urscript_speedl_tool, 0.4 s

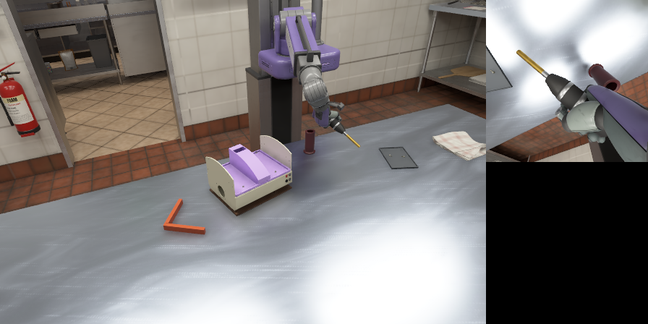R 334 575 1199, 73 25 64, -35 94 3, 0, tips 36 65 102, 19 31 75, 5 29 74, -9 26 68, -19 29 64. Base. Camera 711, -3 53 84, 100 6 0

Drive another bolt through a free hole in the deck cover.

speedl(in_tool([0.068, 0.003, 0.212, 0.81, 0.30, -0.07]), a=5)
rq_move(255)
set_thumb([0.000, 0.000, 0.000])
set_index([0.000, 0.000, 0.000])
set_middle([0.000, 0.000, 0.000])
set_ring([0.002, -0.003, 0.000])
set_little([0.000, 0.000, 0.000])
set_base([0.000, 0.000, 0.000])
